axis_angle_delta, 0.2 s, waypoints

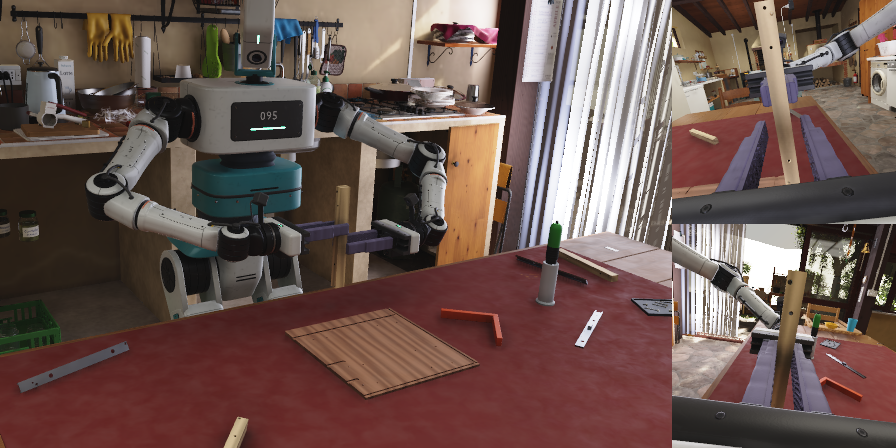R 489 -4 226, 0 100 0, 100 0 0, 18. L 490 12 184, -1 -100 0, -100 1 0, 42. Base. Camera 1737 -884 702, -78 55 -29, 56 83 5

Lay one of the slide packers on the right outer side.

right position: 0.0 0.0 0.0; gripper: 0.0
left position: 0.0 -0.2 0.0
